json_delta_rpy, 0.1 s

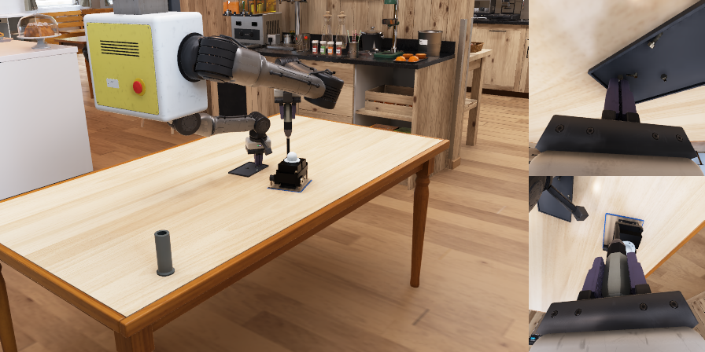R 563 -99 248, 1 0 -100, 57 -82 0, 30. L 618 88 18, 12 13 -98, -75 66 0, 2. Base. Camera -1072 -1215 733, 75 57 -34, 59 -80 -3

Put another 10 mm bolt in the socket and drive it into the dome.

{"right": {"grip": 0.00}, "left": {"grip": 0.00}}
